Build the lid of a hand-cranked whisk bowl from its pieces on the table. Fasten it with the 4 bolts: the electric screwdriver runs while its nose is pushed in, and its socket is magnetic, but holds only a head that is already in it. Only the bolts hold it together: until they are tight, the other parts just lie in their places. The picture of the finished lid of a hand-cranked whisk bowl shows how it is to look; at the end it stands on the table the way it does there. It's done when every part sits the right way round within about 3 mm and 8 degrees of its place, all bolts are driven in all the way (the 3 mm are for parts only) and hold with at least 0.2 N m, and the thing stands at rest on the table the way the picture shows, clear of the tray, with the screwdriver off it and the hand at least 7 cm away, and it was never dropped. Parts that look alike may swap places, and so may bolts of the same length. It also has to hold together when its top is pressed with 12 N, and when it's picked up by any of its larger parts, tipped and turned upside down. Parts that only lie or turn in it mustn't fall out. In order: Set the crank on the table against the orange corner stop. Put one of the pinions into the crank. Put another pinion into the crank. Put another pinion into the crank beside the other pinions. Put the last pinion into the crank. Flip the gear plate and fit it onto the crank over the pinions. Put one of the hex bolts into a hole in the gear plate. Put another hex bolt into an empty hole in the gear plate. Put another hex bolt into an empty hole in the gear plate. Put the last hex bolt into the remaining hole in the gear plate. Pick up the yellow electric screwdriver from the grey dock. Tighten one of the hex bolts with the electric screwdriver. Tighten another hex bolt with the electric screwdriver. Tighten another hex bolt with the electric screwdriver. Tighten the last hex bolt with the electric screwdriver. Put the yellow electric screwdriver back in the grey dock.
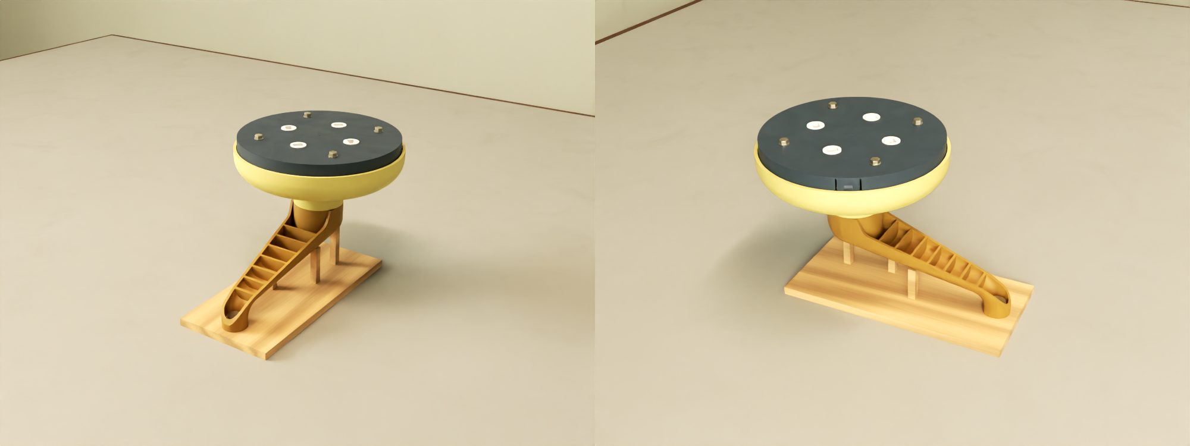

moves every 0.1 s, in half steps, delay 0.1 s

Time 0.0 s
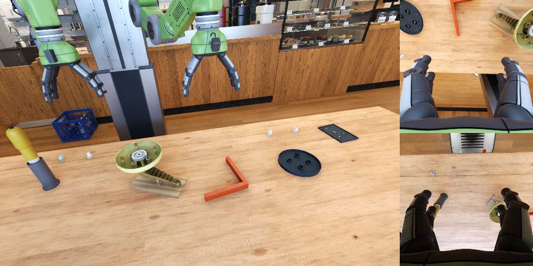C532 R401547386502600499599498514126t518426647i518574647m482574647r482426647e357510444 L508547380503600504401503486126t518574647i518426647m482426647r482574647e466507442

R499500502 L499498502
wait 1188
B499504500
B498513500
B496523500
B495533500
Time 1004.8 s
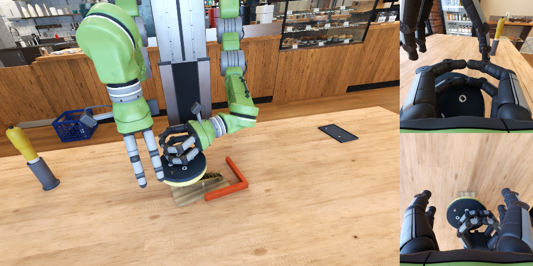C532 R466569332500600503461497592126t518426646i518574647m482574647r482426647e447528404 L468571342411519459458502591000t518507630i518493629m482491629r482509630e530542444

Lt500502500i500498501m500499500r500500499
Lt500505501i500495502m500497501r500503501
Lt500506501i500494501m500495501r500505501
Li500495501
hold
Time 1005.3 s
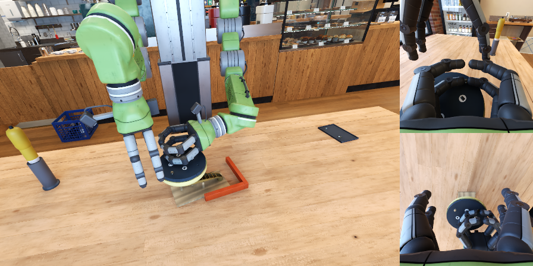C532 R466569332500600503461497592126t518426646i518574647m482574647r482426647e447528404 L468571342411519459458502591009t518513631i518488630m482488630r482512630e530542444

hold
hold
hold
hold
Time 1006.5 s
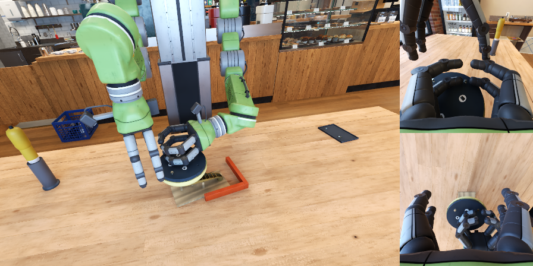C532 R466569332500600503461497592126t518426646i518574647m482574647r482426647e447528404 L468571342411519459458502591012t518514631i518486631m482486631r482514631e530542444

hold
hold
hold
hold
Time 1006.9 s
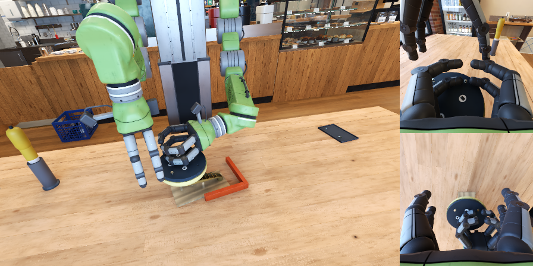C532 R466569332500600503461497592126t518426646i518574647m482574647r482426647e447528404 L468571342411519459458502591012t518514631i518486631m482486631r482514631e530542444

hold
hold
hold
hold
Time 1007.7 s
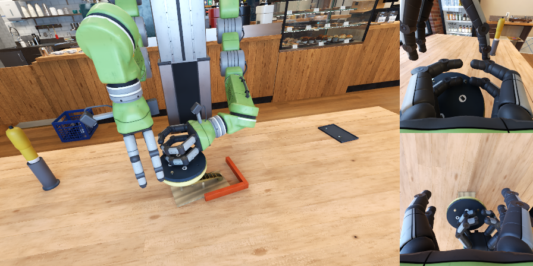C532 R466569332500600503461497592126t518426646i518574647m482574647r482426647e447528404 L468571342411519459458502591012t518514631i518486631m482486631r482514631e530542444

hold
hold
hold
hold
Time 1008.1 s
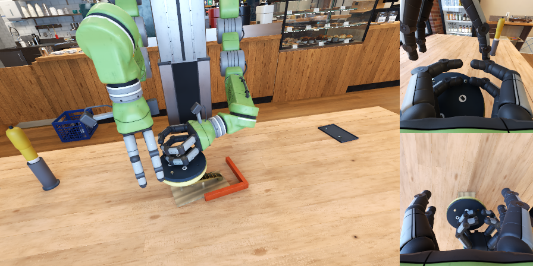C532 R466569332500600503461497592126t518426646i518574647m482574647r482426647e447528404 L468571342411519459458502591012t518514631i518486631m482486631r482514631e530542444

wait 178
L503494503
L505486505
L512478507
L522470511
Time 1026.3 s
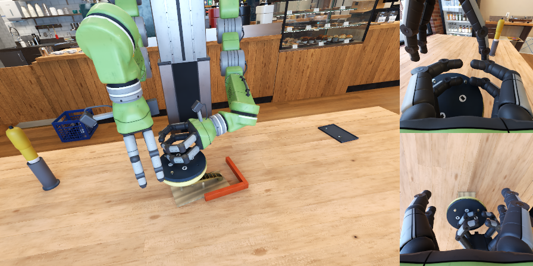C532 R466569332500600503461497592126t518426646i518574647m482574647r482426647e447528404 L470568342411519459458502591012t518514631i518486631m482486631r482514631e530542445

L541472520496498493500
L564478530493496481500
L582490536488494472500
L591498537486494464500
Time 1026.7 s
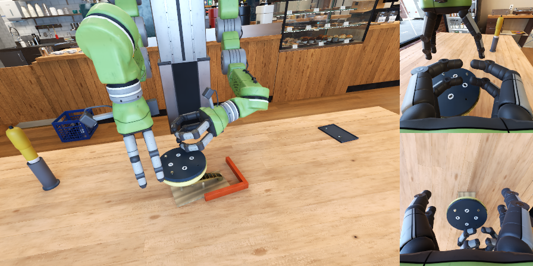C532 R466569332500600503461497592126t518426646i518574647m482574647r482426647e447528404 L483564348415528455456512589012t518514631i518486631m482486631r482514631e533542454

L596506540485494461500
L598508540486494458500
L597510538488496458500
L597510536491500459500
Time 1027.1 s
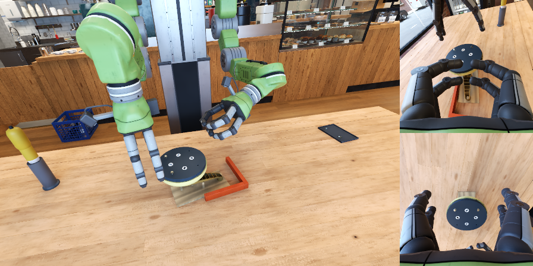C532 R466569332500600503461497592126t518426646i518574647m482574647r482426647e447528404 L504567356429546447459534585012t518514631i518486631m482486631r482514631e534542465

L597512538495500460500
L595516536497502459500
L592522535498504461500
L591528535500504463500
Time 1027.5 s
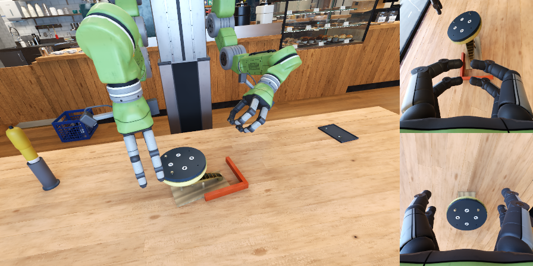C532 R466569332500600503461497592126t518426646i518574647m482574647r482426647e447528404 L526572363444563446472547584012t518514631i518486631m482486631r482514631e534541469

L591532535503506466500
L592534535505506465500
L592534535508508467500
L592530535510510468500
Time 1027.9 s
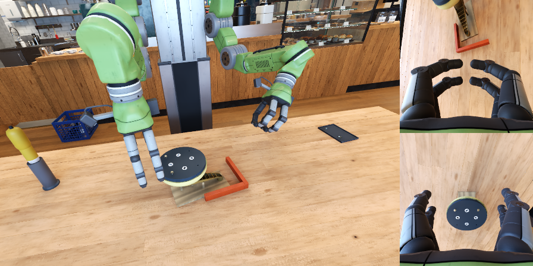C532 R466569332500600503461497592126t518426646i518574647m482574647r482426647e447528404 L546580371459576450488549586012t518514631i518486631m482486631r482514631e536541468

L594524534511510470500
L594522534513512472500
L596520534515512473500
L596520534516514477500
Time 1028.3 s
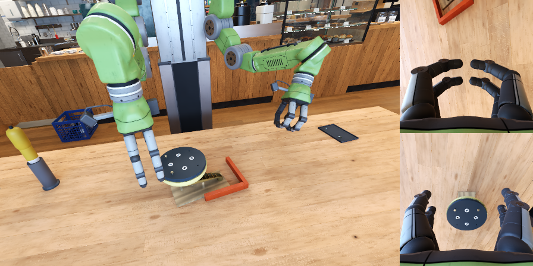C532 R466569332500600503461497592126t518426646i518574647m482574647r482426647e447528404 L567586379472587461505542590012t518514631i518486631m482486631r482514631e542540464

L597520536517514479500
L599520537519514480500
L599520535521516484500
L596520534521518486500
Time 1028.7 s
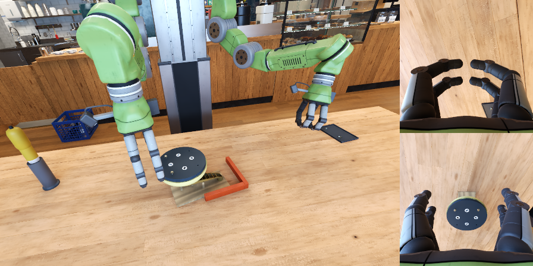C532 R466569332500600503461497592126t518426646i518574647m482574647r482426647e447528404 L589592387479595476520529594012t518514631i518486631m482486631r482514631e552537457

L596520534522518490500
L597518536521516492500
L596518534521516494500
L592520533519516495500
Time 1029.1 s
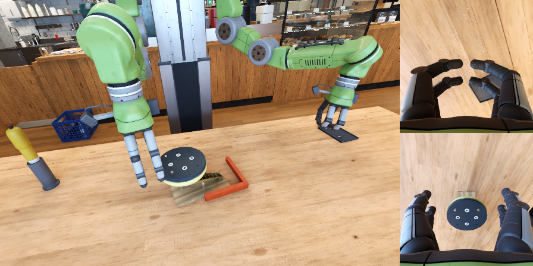C532 R466569332500600503461497592126t518426646i518574647m482574647r482426647e447528404 L610597396482598493533513594012t518514631i518486631m482486631r482514631e566532448

L568522523515512496500
L534524511507508496500
L509518504
hold
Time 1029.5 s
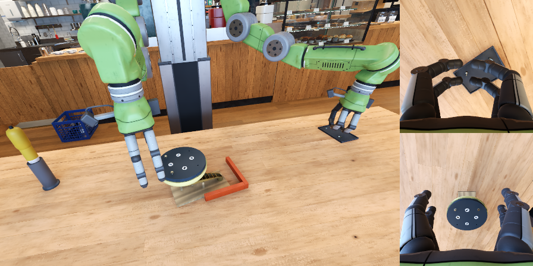C532 R466569332500600503461497592126t518426646i518574647m482574647r482426647e447529404 L619602399482598501539506592012t518514631i518486631m482486631r482514631e574529444

hold
hold
hold
hold
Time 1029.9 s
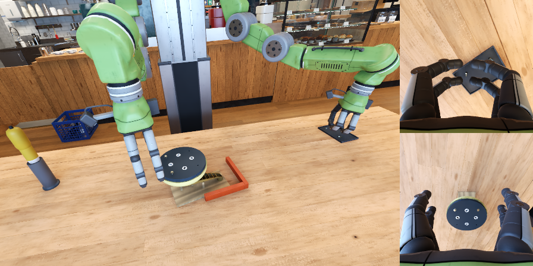C532 R466569332500600503461497592126t518426646i518574647m482574647r482426647e447528404 L619602399483599501539506592012t518514631i518486631m482486631r482514631e573530445

hold
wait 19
L497500503
L497506503
L497514503502504499500
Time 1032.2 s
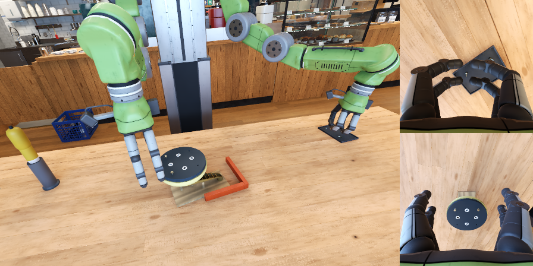C532 R466569332500600503461497592126t518426646i518574647m482574647r482426647e447528404 L619603399483599501539506592012t518514631i518486631m482486631r482514631e573530445

L497522503502506499500
L499524502500504500500
L497522503500504500500
L498512501
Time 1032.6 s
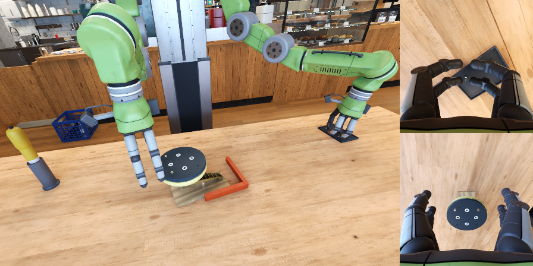C532 R466569332500600503461497592126t518426646i518574647m482574647r482426647e447528404 L619608400483599502542505591012t518514631i518486631m482486631r482514631e574531444

L496508501
hold
hold
hold
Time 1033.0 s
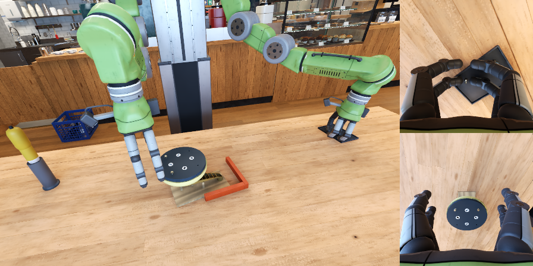C532 R466569332500600503461497592126t518426646i518574647m482574647r482426647e447528404 L619609400483599502543505590012t518514631i518486631m482486631r482514631e574531444

hold
hold
hold
hold
hold
Lm500499501
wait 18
L498496501
L496496501500498500500
L496496501
Lm500499500
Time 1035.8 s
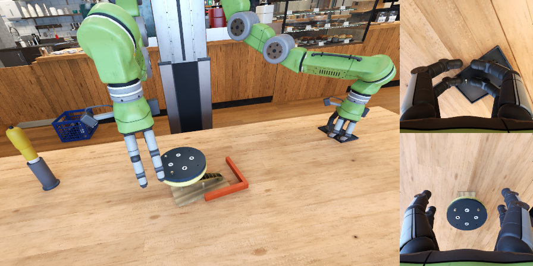C532 R466569332500600503461497592126t518426646i518574647m482574647r482426647e447528404 L619609399483599502542505591012t518514631i518486631m482486631r482514631e574531444

hold
hold
hold
hold
Lm500501500
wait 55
Li500501500m500501500r500499500
Lt500498498i500504498m500504498r500496498
Lt500498498
Lt500498499
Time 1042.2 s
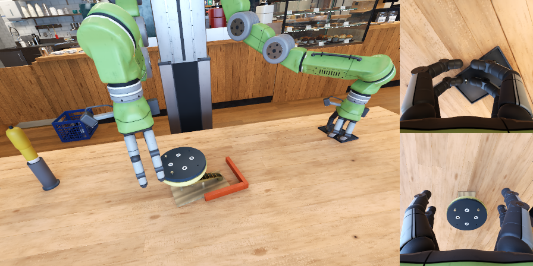C532 R466569332500600503461497592126t518426646i518574647m482574647r482426647e447528404 L619609399483599502542505591009t518513630i518488630m482488630r482512630e574531444

Li500501500
hold
Lt500499500i500501500m500501500r500499500
hold
Lt500499500m500501500
Lt500499500i500501500m500501500r500499500
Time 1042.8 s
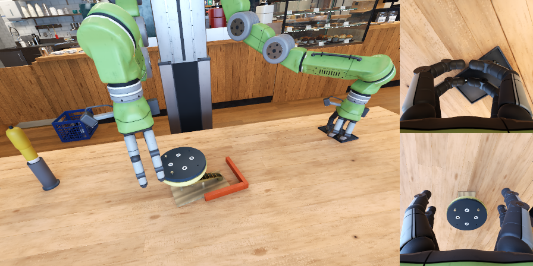C532 R466569332500600503461497592126t518426646i518574647m482574647r482426647e447528404 L619609399483599502542505591005t518511629i518490629m482491629r482510629e574531444

Lt500499500i500501500
Lt500499500i500501500m500501500r500499500
Lt500499500i500501500
Lt500499500m500502500r500498500
Lt500499500i500501500
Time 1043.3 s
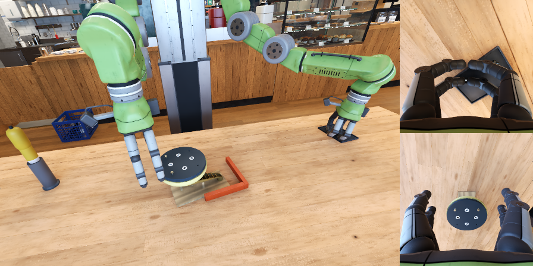C532 R466569332500600503461497592126t518426646i518574647m482574647r482426647e447528404 L619609399483599502542505591002t518510629i518492629m482491629r482509629e574531444

hold
hold
hold
hold
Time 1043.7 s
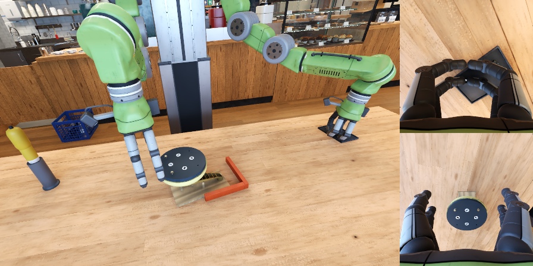C532 R466569332500600503461497592126t518426646i518574647m482574647r482426647e447528404 L619609399483599502542505591000t518509629i518492629m482491630r482509630e574531444

hold
hold
hold
hold
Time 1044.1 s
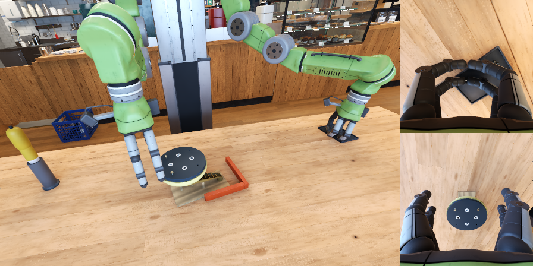C532 R466569332500600503461497592126t518426646i518574647m482574647r482426647e447528404 L619609400483599502542505591000t518509629i518492629m482491630r482509630e574531444

hold
hold
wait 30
L499500502
hold
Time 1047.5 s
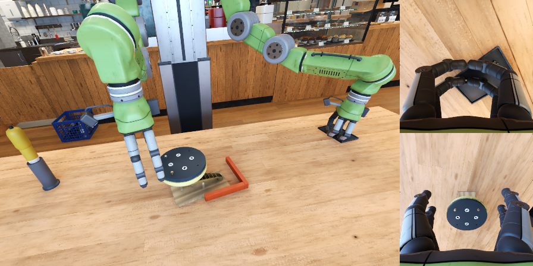C532 R466569332500600503461497592126t518426646i518574647m482574647r482426647e447528404 L619609399483599502542505591000t518509629i518492629m482491630r482509630e574531444

hold
hold
hold
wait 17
L496496501
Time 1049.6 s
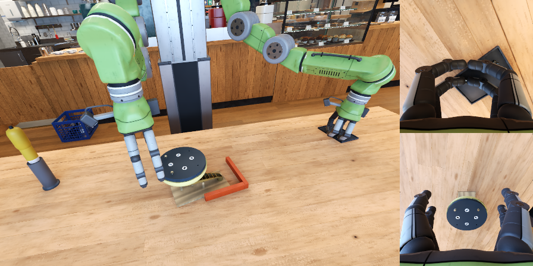C532 R466569332500600503461497592126t518426646i518574647m482574647r482426647e447528404 L619609400483599502542505591000t518509629i518492629m482491630r482509630e574531444

L496494501
L499488502
L499484502
L498482501
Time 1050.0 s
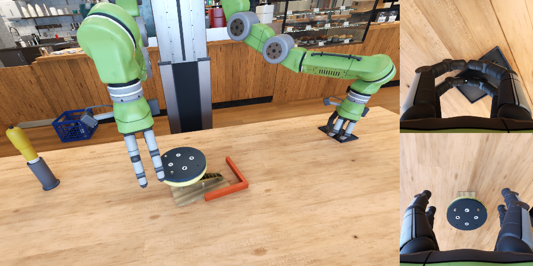C532 R466569332500600503461497592126t518426646i518574647m482574647r482426647e447528404 L619608400483599502542505591000t518509629i518492629m482491630r482509630e574531444

L498480501
L499486502
hold
L497498503
